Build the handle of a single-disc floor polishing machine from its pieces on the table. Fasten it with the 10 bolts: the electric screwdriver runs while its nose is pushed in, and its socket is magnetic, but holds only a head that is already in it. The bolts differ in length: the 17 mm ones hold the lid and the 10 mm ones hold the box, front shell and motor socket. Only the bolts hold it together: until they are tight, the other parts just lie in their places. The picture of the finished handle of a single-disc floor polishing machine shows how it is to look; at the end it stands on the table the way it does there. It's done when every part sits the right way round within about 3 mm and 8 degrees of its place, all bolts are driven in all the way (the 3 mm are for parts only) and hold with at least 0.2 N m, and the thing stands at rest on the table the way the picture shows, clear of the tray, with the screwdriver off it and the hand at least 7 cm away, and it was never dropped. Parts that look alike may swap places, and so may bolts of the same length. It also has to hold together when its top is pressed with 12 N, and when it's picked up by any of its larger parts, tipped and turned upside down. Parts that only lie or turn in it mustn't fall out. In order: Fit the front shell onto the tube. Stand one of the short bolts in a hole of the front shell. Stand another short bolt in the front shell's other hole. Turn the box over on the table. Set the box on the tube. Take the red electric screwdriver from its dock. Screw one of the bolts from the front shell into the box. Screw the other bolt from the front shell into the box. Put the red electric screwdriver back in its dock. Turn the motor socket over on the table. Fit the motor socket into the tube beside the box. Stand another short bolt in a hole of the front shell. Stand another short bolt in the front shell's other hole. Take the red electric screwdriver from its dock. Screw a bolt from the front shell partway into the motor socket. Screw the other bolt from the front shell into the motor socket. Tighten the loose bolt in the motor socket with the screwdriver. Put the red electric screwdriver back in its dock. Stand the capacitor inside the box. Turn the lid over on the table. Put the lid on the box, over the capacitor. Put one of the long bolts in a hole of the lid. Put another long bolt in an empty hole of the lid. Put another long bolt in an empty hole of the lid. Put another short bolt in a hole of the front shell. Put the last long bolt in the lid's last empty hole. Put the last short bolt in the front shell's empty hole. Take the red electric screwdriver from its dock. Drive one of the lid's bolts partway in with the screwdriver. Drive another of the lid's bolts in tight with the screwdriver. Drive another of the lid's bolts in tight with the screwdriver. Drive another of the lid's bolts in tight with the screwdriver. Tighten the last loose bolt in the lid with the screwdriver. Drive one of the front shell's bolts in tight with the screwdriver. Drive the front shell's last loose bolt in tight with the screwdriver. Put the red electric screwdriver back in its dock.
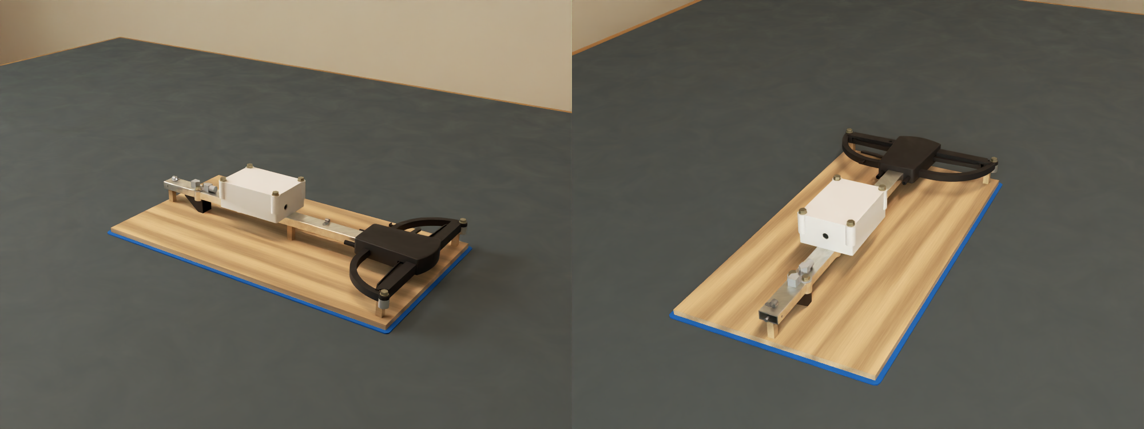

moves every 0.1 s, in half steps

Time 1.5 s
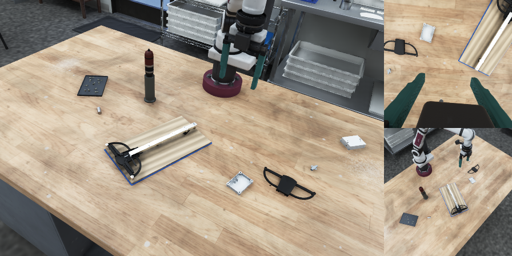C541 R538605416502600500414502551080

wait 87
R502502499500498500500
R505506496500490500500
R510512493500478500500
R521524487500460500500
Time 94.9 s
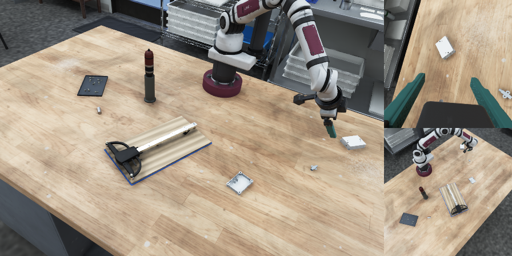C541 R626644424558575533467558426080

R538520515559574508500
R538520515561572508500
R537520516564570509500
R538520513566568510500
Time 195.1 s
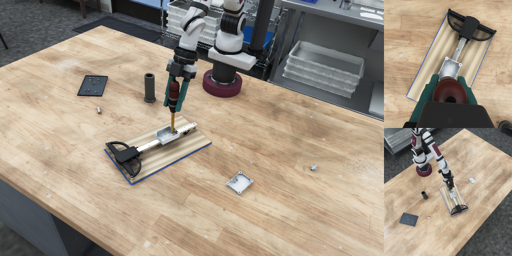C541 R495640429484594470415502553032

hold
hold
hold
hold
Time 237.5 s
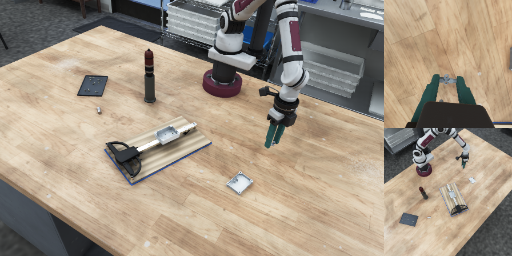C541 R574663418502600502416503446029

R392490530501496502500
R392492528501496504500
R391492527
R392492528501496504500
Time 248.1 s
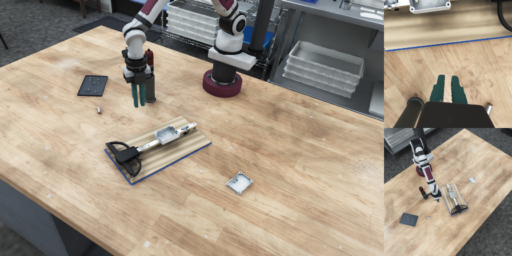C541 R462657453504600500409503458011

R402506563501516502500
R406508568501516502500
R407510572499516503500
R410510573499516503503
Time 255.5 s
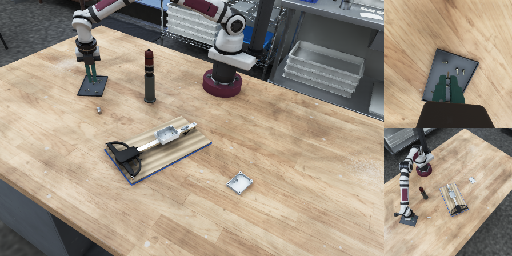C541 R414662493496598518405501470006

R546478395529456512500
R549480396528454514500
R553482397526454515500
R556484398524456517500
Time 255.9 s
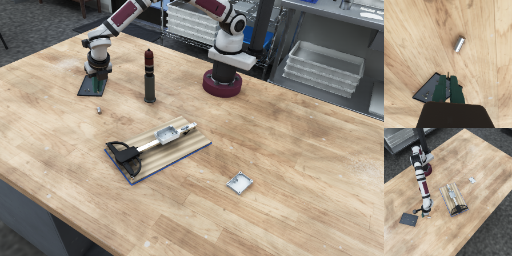C541 R424658470476591533420500440006

R554486399523456520500
R551488396521454520500
R549490392520454523500
R549494390516454524500
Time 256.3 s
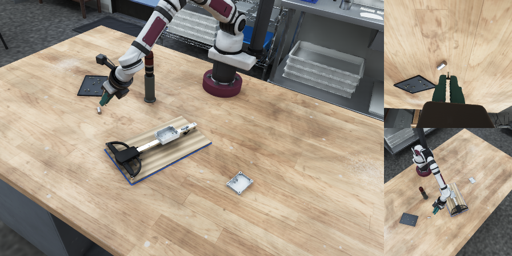C541 R435655447450579534444500417006

R551496389515456527500
R555498390513454527500
R554500392509454529500
R551500398507454529500
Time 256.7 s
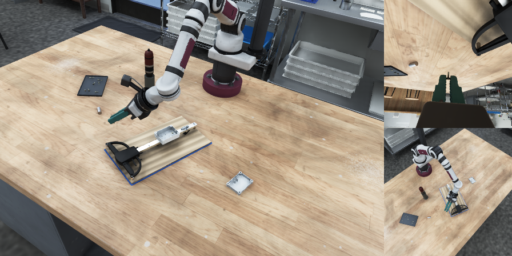C541 R447654423426564520474500404006

R551500396503454530500
R552500395502454531500
R552504395500454532500
R552506393496452533500
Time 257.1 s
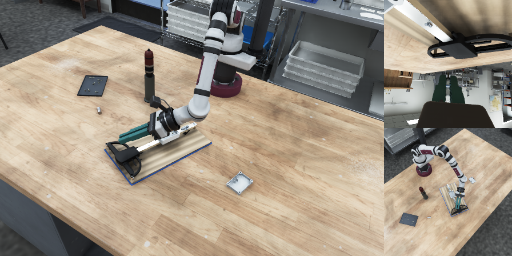C541 R459654401411544494507499400006

R547508397493454530500
R540510403492458528500
R532518423492466521500
R525526446494474514500
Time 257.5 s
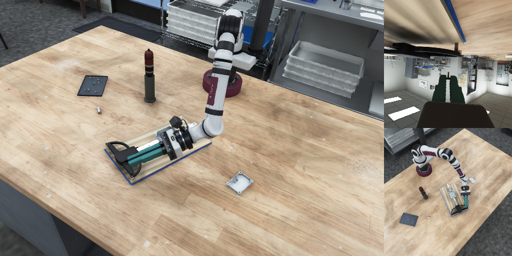C541 R469657382410528467534498406006

R512528471497484509500
R500526487
R496518499
R496508501
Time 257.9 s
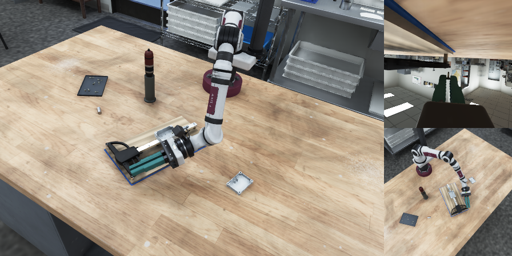C541 R470661380411524463538498408006

hold
hold
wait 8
R498502501
R498504501
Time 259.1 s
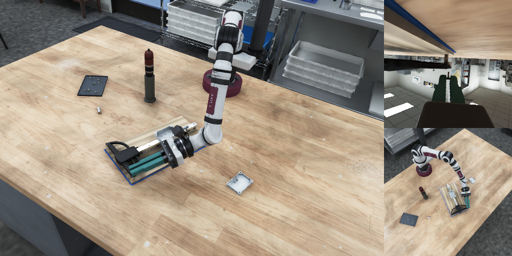C541 R469662380411524463538498408006

R498504501
R500504500
R500504500
R500504500
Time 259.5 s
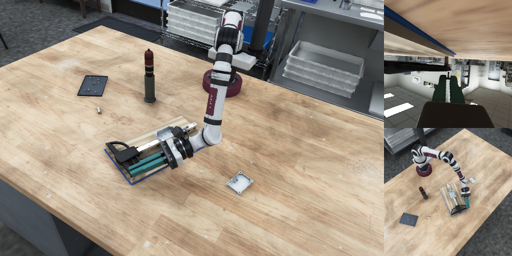C541 R469662380411524463538498408006

R500504500
R500506500
R500506500
hold
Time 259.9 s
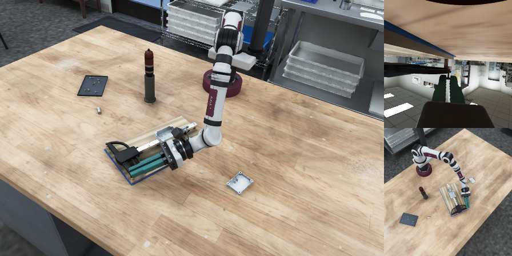C541 R469663380411524463538498408006

hold
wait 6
R498502501
R498504501
hold
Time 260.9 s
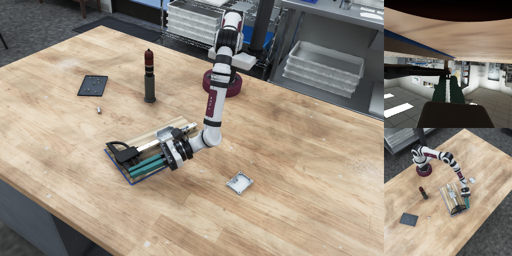C541 R469664380411525462538498408006

hold
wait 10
R498500501500502500509
hold
hold
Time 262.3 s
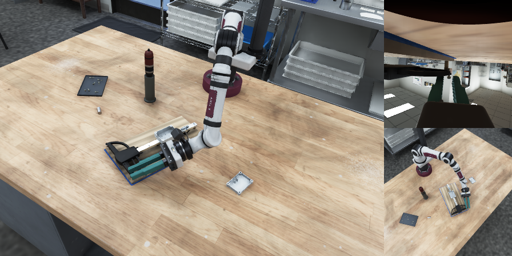C541 R469664380410525463537498407015

hold
hold
R500498500
R500494500
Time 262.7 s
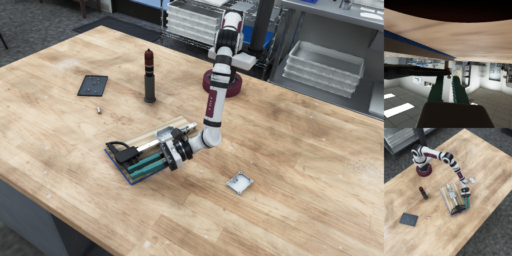C541 R469664380410525463537498407015

R502488499
R502486499
R500484500
R500480500500500500495
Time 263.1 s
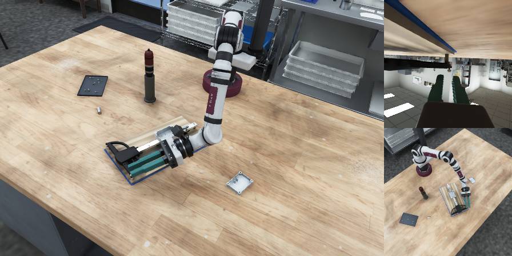C541 R469661380410525463538498407015

R500476500
R498476507499502498500
R488480527501512491506
R477488553505524484500
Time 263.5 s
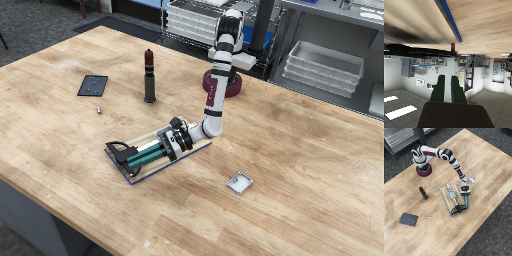C541 R467656384410529468533497406010

R467498580508534479500
R460504597508540472500
R456508606507544468500
R459508608504546467500
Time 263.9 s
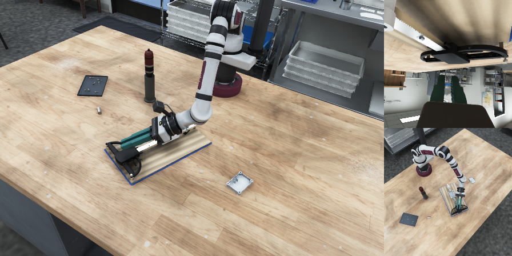C541 R458657404412548495505498400010

R460510605502546468500
R460510605500546466500
R458510606496546468500
R456510606494548468500
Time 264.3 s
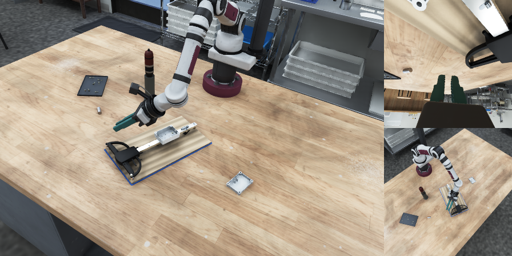C541 R449659426428567519473499404010

R456510606492546469500
R458510604488546470500
R460508603486546471500
R461506603485544473500
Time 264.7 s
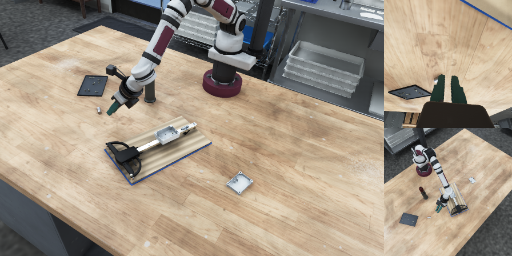C541 R439662448453582532443500418010

R460506603483544474500
R457508602480544477500
R455510603478544478500
R455510603477544480500
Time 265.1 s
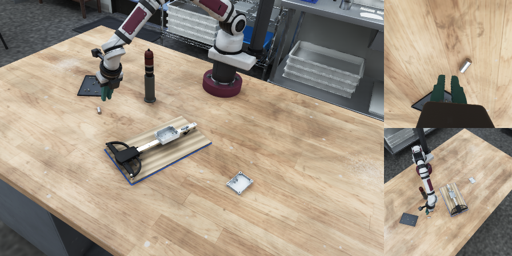C541 R430664471479593529420501440010

R457510602476544483500
R458510604474544485500
R460508605474544485500
R461506603473542488500
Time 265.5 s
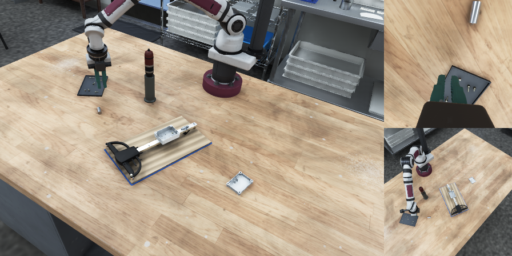C541 R422666493498599514405502468010

R463506594472540492500
R464510585475536495500
R473516565482528497500
R481520544489518499500
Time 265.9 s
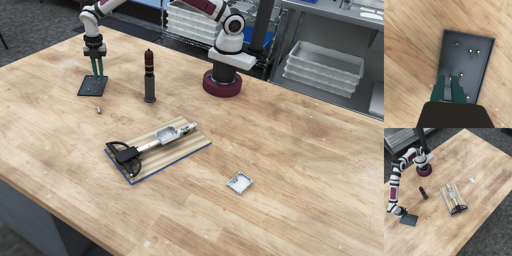C541 R416669509503600497401503490010

R490522520496510501500
R496522506
hold
hold
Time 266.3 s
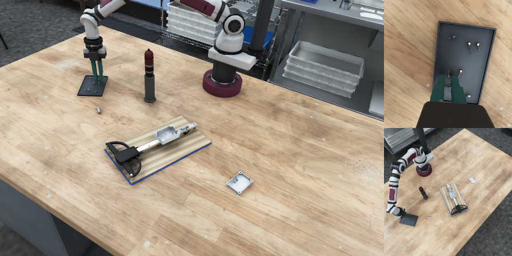C541 R414672511503600496400502493010

R500500500
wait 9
R499502498
R497504499498502501500
R498506501
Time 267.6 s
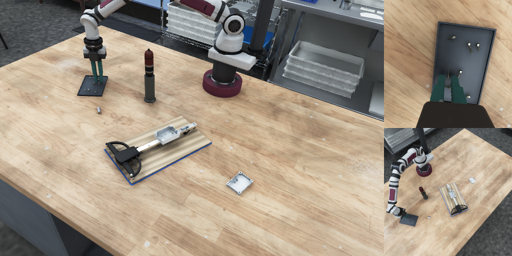C541 R414673511502600496400502494010

R501506502500504500500
R500508500
R499508498500502500500
R498506501500502500500
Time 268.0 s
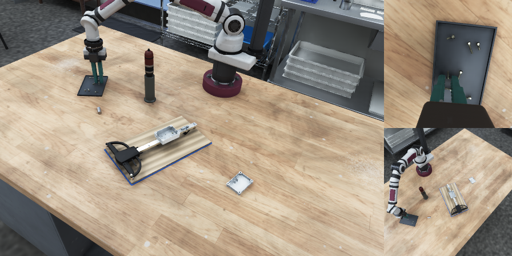C541 R414674511503600496400502496010

R498504501500502500500
hold
hold
hold
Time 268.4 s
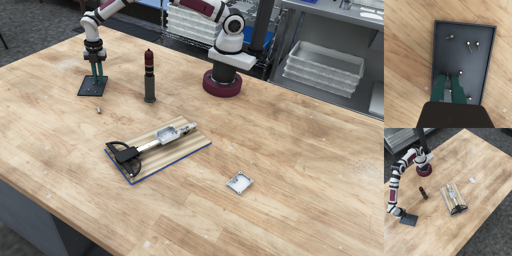C541 R414675511503600496400502496010

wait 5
R500502500500500500496
hold
hold
R500502500500500500497
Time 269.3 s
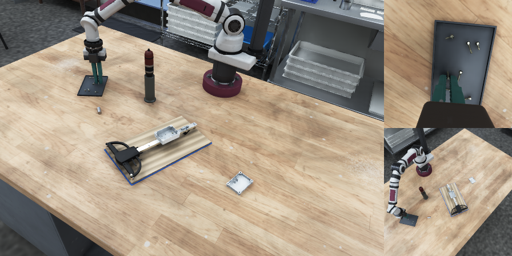C541 R414675511502600496400502496006

hold
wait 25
R500500500
R502490499
R501478497499502503500
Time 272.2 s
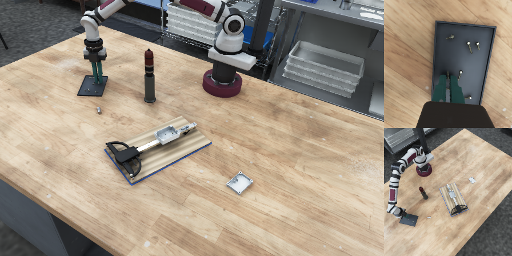C541 R414673511502600496400502497006

R506468479492518501500
R512468460482538495500
R518474439472556486500
R524484425466570479500
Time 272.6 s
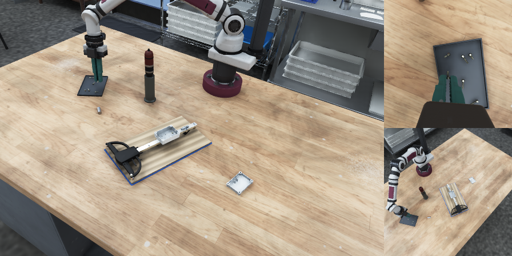C541 R418668502504598481404509526006

R526490416464576472500
R523490415462578468500
R523492415463576464500
R525494414464574459500
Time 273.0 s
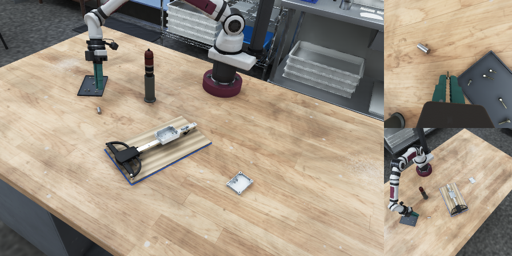C541 R424667484508589454437540566006

R526494416464572453500
R526492416465570450500
R526490416468566445500
R524490417469564443500
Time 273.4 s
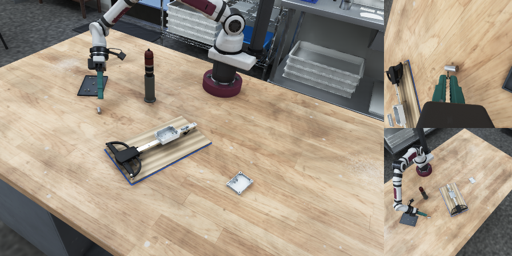C541 R431665466509572432493569572006

R524492417470562438500
R524492417471560436500
R524490417472556431500
R524490417472554431500
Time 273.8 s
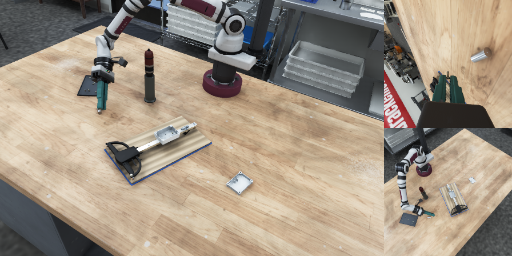C541 R436663448506554416554569548006

R525490414473550429500
R524488412474548426500
R524488412476546424500
R524488412476544424500
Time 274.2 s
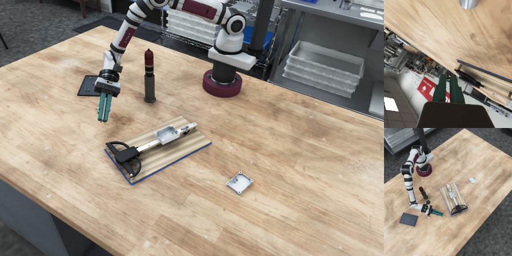C541 R441659429500537407593534513006

R525490414477540428500
R526492418478536431500
R521502434482526445500
R514514453487518460500
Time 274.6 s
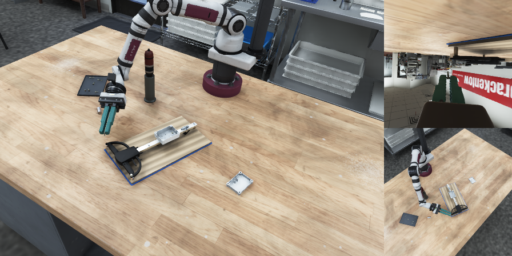C541 R445658413493526404599491490006

R509520474493512477500
R503522491499506490500
R502516499
hold
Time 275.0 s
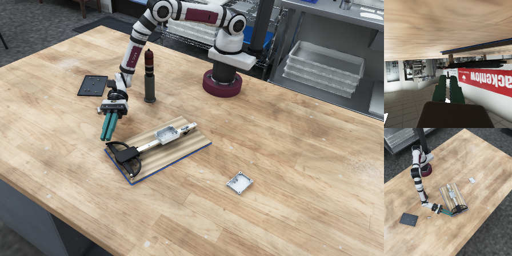C541 R446661411491525404598483486006

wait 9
R498500501
hold
hold
R499502498
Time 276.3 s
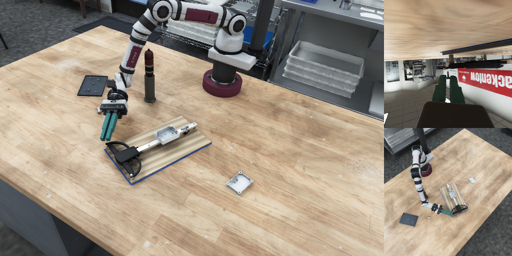C541 R446661411491525404598483486006

R502504499
R502506499
hold
R500504500
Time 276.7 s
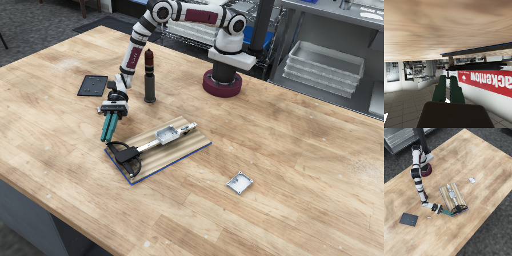C541 R446662411491525404598483486006

R500504500
R500504500
R500504500
hold
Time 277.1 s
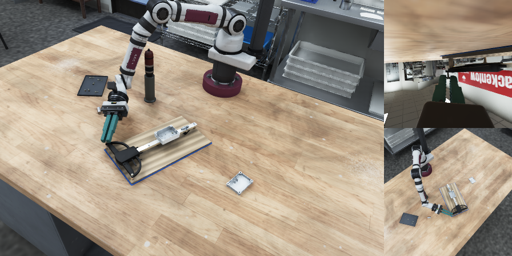C541 R446663411491525404598483486006

hold
hold
hold
hold
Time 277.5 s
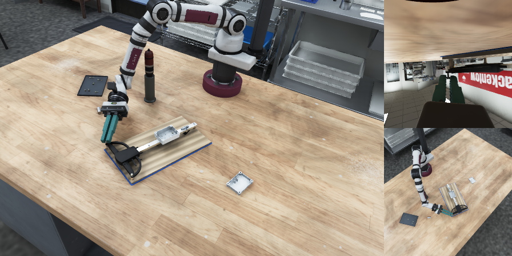C541 R446663411491525404598483486006

hold
hold
hold
R499504498
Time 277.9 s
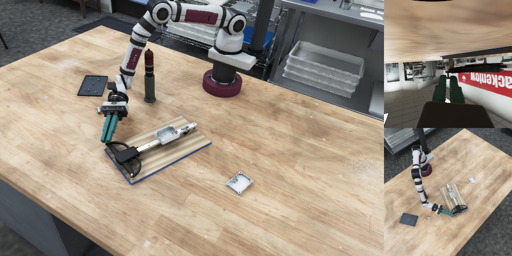C541 R446663411491525404598483486006

R499506498
hold
R500502500
hold
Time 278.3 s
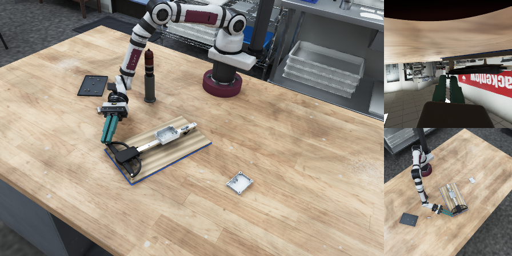C541 R446664411491525404598483486006

hold
hold
hold
hold
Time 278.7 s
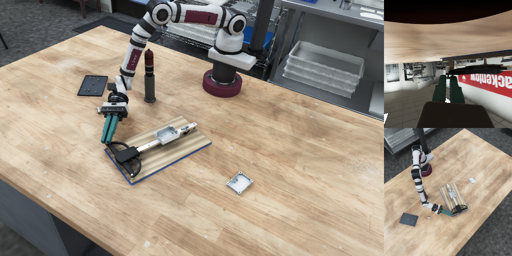C541 R446664411491525404598483486006

hold
hold
hold
hold
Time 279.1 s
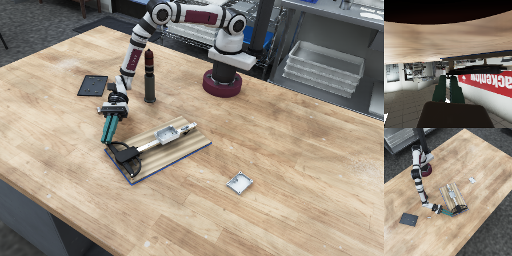C541 R446664411491525404598483486006

hold
hold
hold
hold
hold
